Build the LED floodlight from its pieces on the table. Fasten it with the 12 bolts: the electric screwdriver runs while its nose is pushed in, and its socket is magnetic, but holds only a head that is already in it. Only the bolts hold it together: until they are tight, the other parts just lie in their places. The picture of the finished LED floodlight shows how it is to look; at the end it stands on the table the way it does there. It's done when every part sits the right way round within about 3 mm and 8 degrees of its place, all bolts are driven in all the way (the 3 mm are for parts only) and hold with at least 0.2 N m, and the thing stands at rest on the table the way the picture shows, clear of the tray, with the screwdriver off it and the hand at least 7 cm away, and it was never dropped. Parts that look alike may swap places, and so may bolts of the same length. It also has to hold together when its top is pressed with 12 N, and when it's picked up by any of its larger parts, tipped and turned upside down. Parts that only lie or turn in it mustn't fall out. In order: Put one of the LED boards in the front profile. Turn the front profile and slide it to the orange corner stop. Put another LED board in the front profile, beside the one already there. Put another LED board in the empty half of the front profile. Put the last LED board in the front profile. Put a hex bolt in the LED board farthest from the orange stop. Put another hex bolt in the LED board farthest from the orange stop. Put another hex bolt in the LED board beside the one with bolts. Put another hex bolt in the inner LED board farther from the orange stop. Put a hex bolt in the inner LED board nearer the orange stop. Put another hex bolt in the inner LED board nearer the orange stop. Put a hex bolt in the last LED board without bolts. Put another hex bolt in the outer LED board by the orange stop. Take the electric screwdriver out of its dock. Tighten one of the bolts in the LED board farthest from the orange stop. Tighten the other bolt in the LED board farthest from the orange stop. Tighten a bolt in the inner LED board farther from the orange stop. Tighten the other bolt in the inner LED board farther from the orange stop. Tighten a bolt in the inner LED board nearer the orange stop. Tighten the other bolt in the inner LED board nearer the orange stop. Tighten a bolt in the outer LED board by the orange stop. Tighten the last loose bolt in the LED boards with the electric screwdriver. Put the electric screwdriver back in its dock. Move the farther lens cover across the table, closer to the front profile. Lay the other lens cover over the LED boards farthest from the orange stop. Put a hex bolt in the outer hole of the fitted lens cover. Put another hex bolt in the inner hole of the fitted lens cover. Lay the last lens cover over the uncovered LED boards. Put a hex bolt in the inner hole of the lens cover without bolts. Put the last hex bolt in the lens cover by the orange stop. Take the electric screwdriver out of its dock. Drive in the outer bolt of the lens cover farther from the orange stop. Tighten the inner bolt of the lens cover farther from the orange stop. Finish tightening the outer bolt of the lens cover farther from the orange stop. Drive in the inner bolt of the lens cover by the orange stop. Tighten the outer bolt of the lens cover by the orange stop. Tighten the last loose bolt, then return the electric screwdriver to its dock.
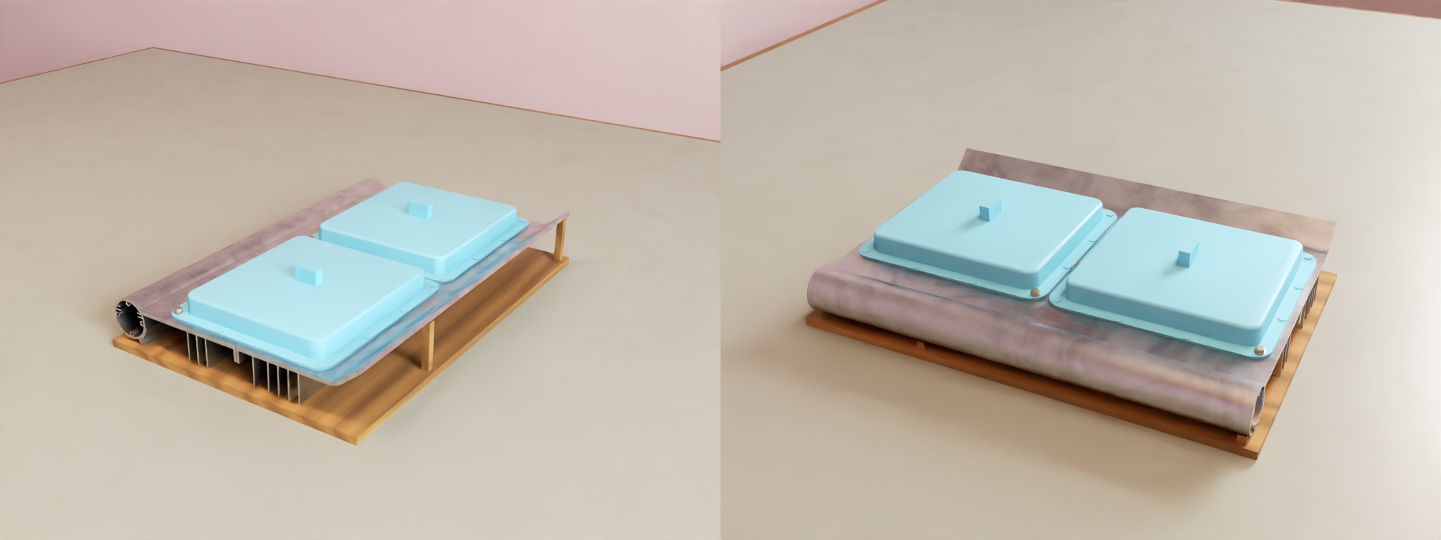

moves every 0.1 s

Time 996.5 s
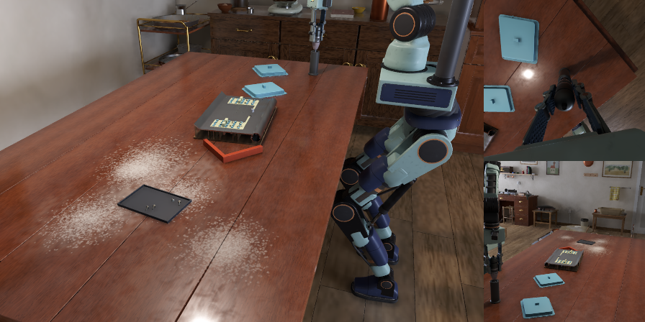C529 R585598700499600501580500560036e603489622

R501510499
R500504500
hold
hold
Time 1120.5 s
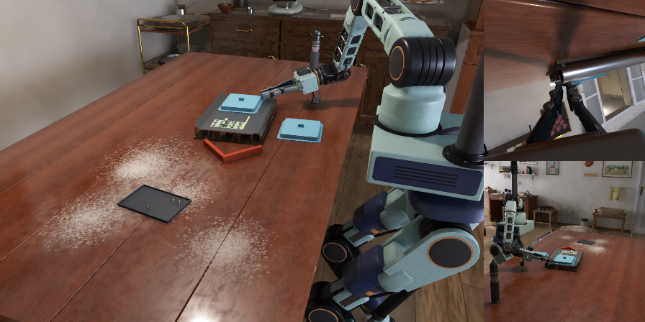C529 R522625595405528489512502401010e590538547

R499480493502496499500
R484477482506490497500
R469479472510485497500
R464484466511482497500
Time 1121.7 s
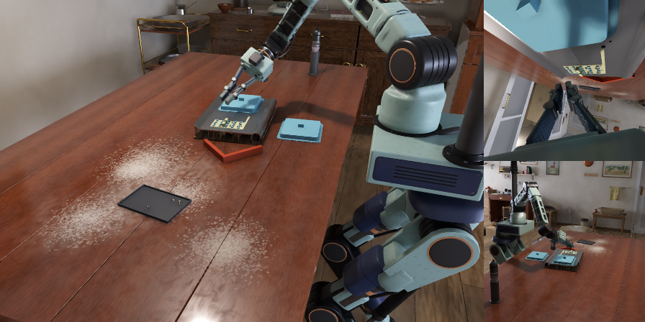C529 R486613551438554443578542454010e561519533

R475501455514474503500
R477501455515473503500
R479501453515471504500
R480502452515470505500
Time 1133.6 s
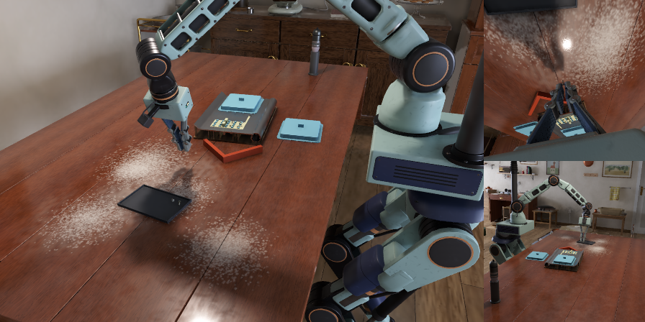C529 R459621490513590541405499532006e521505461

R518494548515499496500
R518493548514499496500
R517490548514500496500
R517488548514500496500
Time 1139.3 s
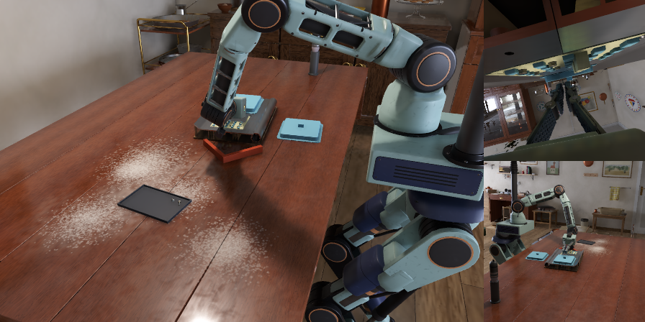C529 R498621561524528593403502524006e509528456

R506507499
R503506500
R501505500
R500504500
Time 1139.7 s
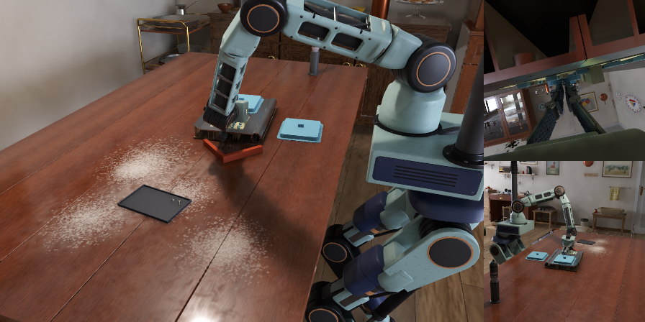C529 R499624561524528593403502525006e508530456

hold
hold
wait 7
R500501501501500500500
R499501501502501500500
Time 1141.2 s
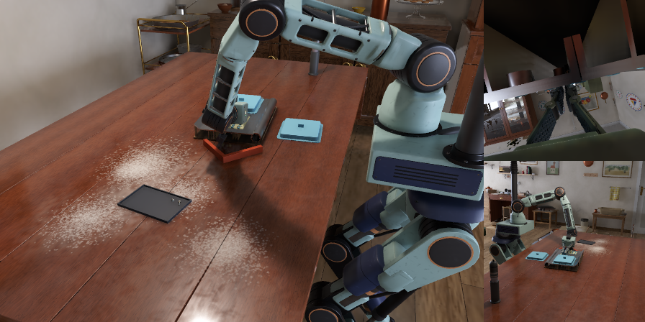C529 R499624561525526593403502526006e507532456

R500500500500501500500
hold
hold
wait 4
R499500500
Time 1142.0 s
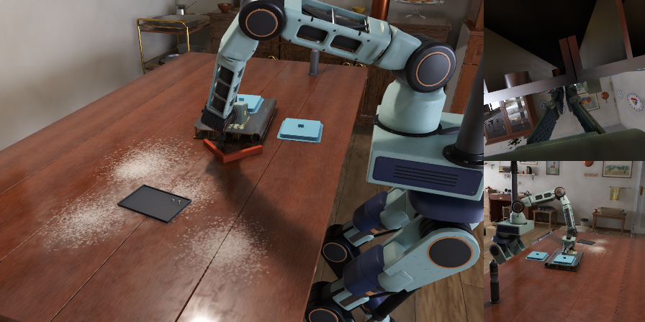C529 R499624561526526593404502526006e507532456

hold
hold
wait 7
R500502500
R500504500
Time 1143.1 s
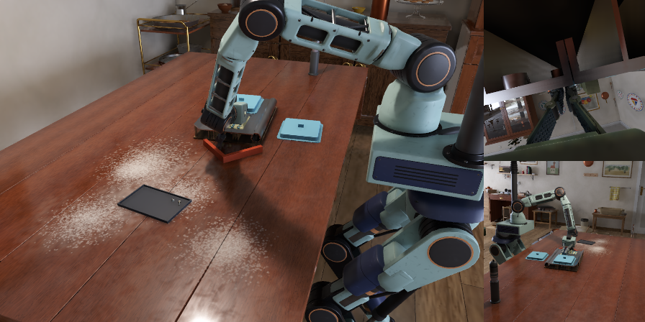C529 R499625561526526593404502526006e507532456

R500504500
R500502500
hold
hold
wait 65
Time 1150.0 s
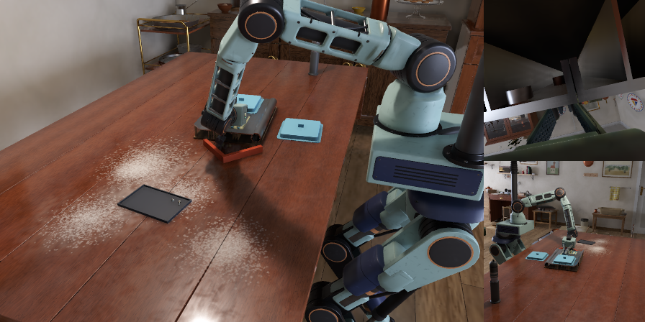C529 R499626561526526593404502526006e507533457

R500500500500500500504
hold
hold
R501495498
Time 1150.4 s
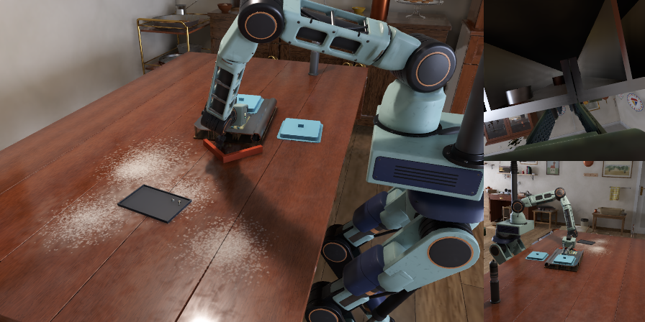C529 R499626561526526593404502526010e507533457

R504487496499501500500
R516481498497507502500
R532480503493514505500
R544482505490519508500
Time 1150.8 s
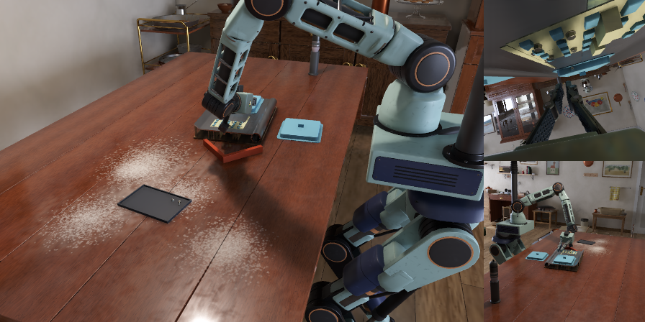C529 R508618561537534587408499539010e511523459

R551486504489521509510
R552491499488523510500
R552494494487526513500
R549497489486527515500
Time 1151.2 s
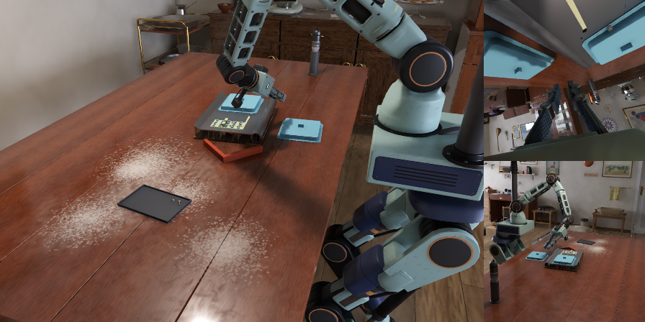C529 R531614559555556562428493569020e522505472

R545498485485527517500
R538497482486528519500
R529495480487527520500
R521494480488527522500
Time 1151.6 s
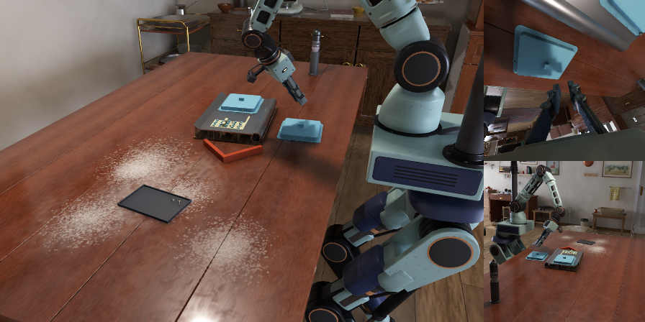C529 R546613550552581527463493593020e540490484

R514494481490526523500
R507493485492526524500
R503492489494525525500
R501492493496524525500
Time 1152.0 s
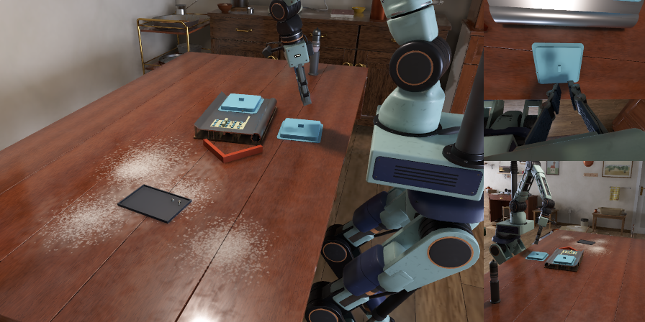C529 R549610544524597504502495600020e560480487

R499494497497522523500
R498501500499517518500
R499509502500511511500
R500509502500506506500
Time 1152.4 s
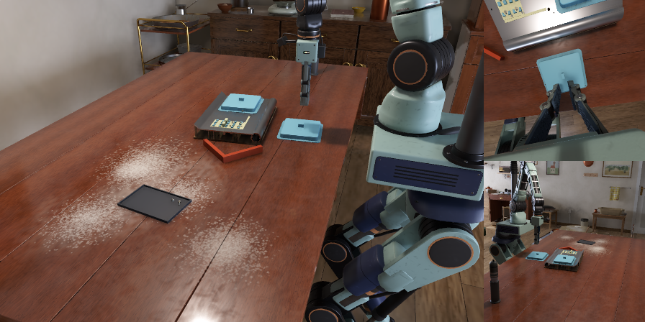C529 R548611543501600501525499597020e571476487

hold
R500501500
hold
hold
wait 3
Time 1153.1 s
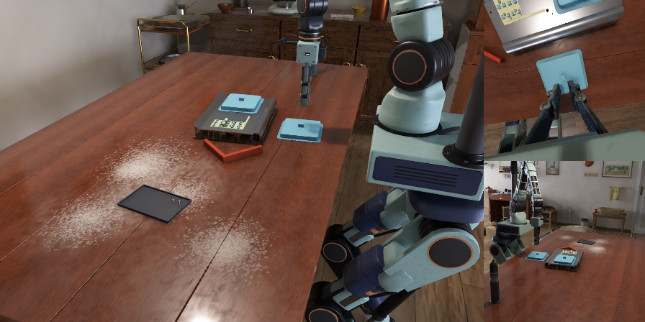C529 R548612544500600501526499596020e571476488

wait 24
R500501500
R499509499
R497519499
R497529499
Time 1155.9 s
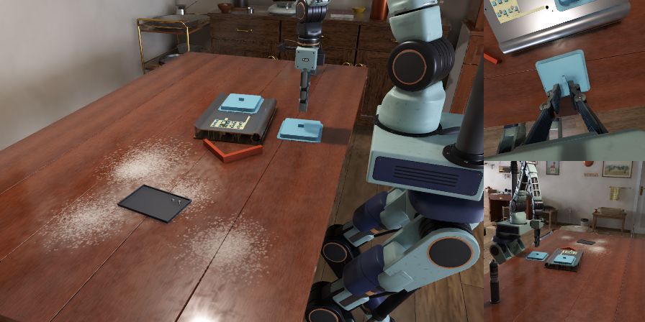C529 R547617543500600501526499597020e569478490

R497534500499500500500
R498529500
R500520500
R500512500
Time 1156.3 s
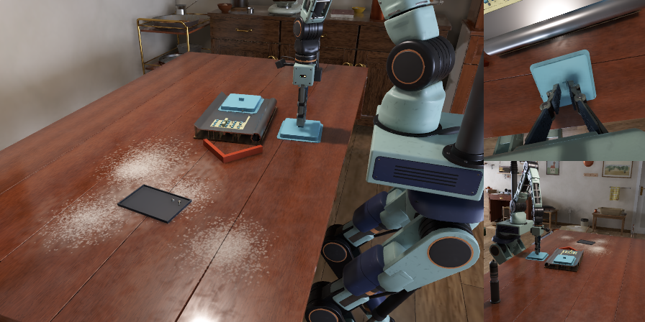C529 R547629543500600500526500597020e563484499

R500508500
R500505501
hold
R500500500
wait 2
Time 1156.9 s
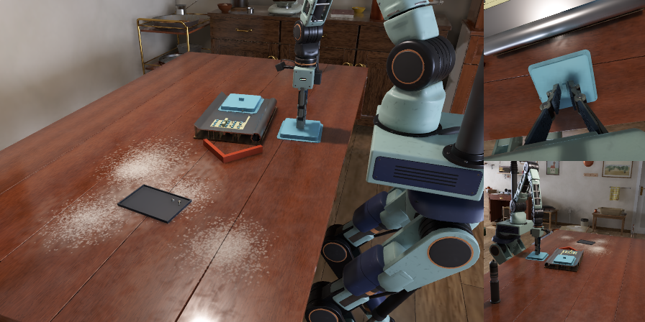C529 R547630543500600500526500597020e563485500

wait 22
R500500500500500500480
hold
hold
hold
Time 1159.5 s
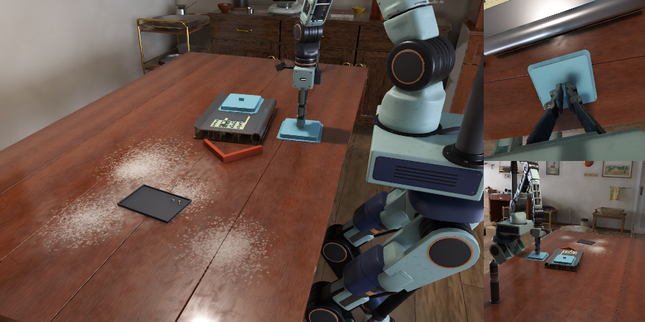C529 R547630544500600500526500597007e563485500

hold
hold
hold
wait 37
R500498500
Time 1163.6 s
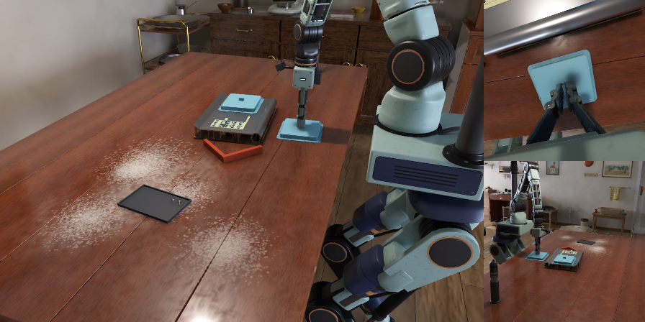C529 R547630543500600500526500597007e563485500

R500491500
R498481500
R493469501
R487461502
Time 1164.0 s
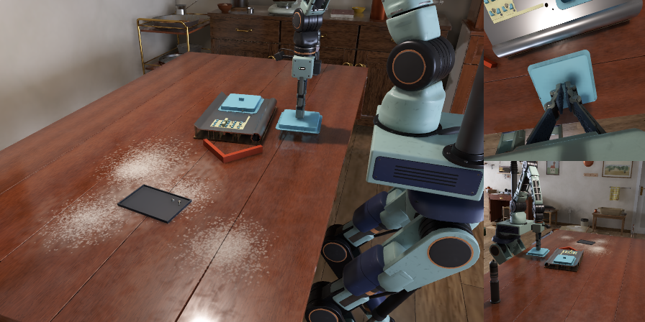C529 R545620544500600500526500596007e565481495

R477461502
R468466501
R459472502
R456479504
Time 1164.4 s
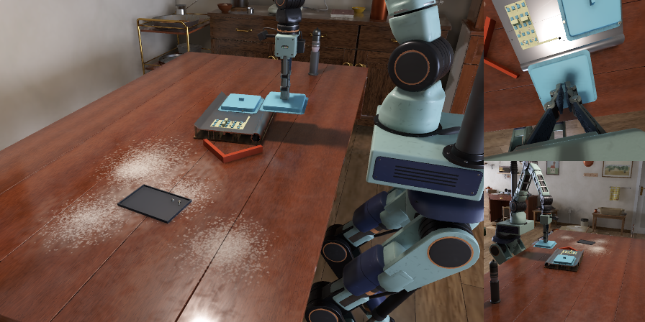C529 R530606545500600500526500596007e565478488

R453486504
R451490504
R452496504
R452501505
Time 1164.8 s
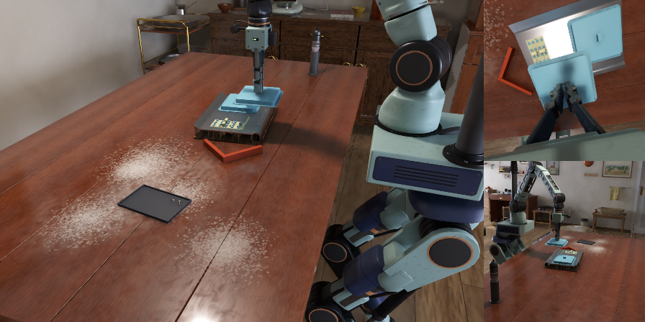C529 R512602547501600500526500596007e556483490

R452508504
R455513503
R462521502501500501500
R470526502
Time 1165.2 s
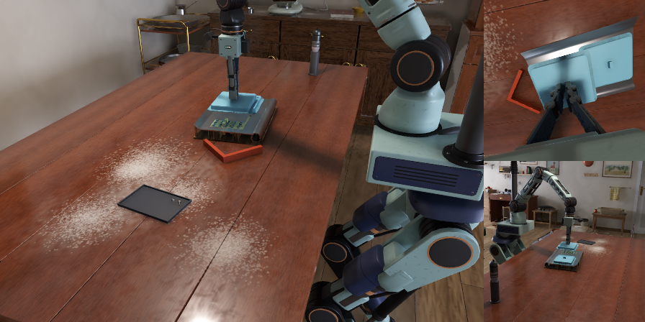C529 R491610550501600500526500596007e544493495

R482525502
R493520501e489510502
R499511500
hold
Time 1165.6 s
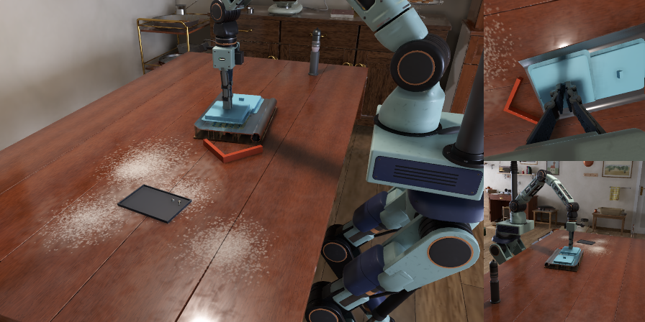C529 R487617550500600500526500596007e538498497

hold
hold
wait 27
R500500498
R503503492
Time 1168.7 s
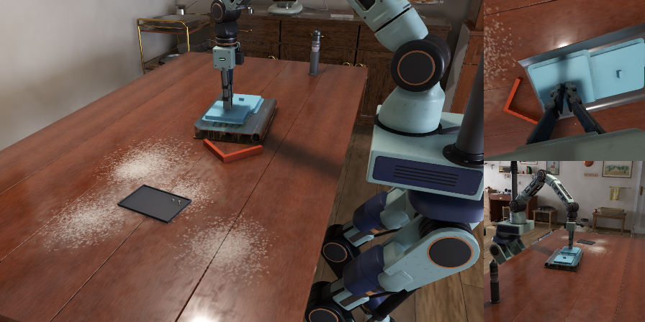C529 R488617550500600500526500596007e538498497

R505505488
R505507489500499499500
R503507493
R501508497
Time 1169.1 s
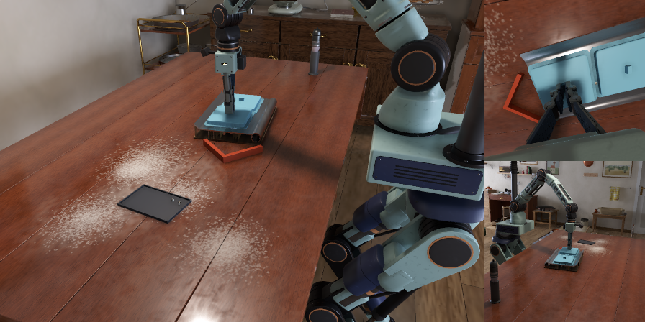C529 R489619546501600501525499597007e538497495

R500506499
R500504500
R501502500
R501501500
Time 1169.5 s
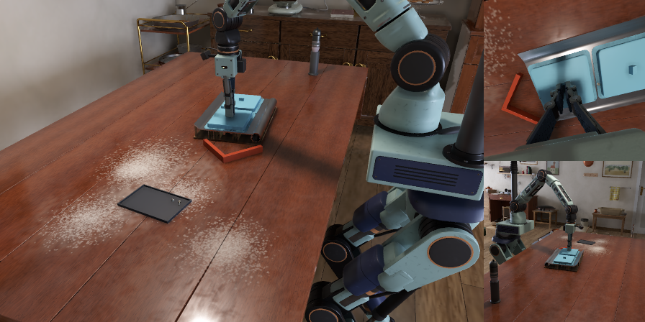C529 R489621545501600500526499597007e538498495

hold
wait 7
R500500501499500501500
R500501502
hold
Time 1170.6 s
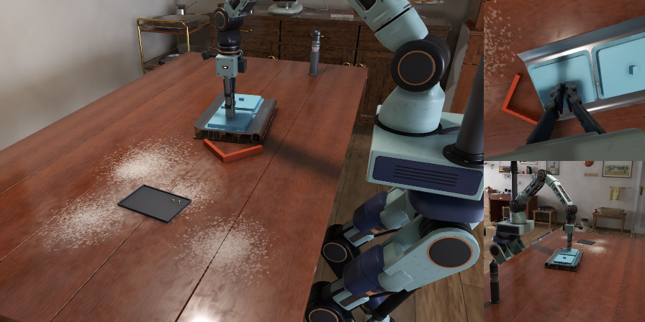C529 R490622546500600500526500597007e538498496

hold
R500500500
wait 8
R501499501
hold
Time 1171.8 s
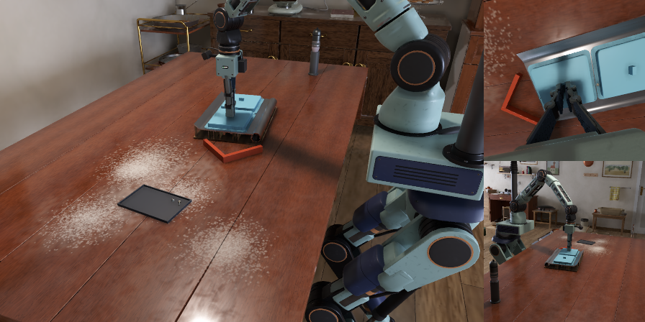C529 R490622546500600500526500597007e538498496

R500500500
hold
hold
hold
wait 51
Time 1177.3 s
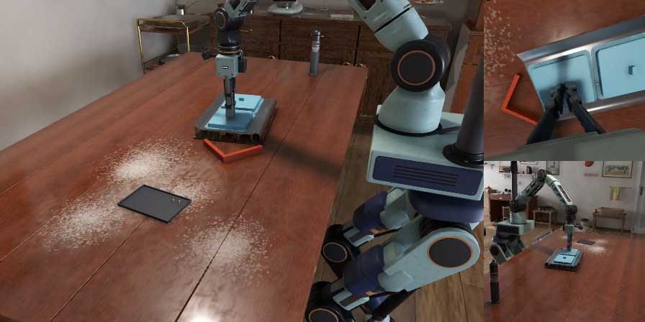C529 R490622546500600500526500597007e538498496

R500500500500500499514
R500500500500500499513
hold
hold
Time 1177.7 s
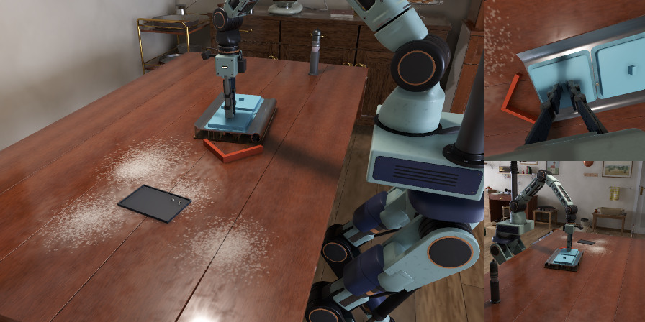C529 R490622546501600500526500597020e538498496

hold
R500494500
R500485499
R498480491500505500500
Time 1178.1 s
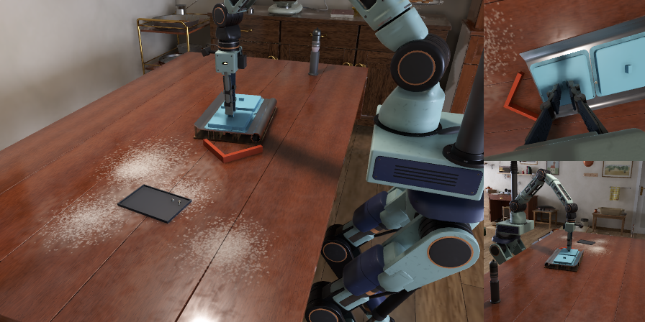C529 R490619546501600500526500597020e539497495

R494479480501511500480
R491483468501518499500
R488489458502524498500
R486494454503528497500
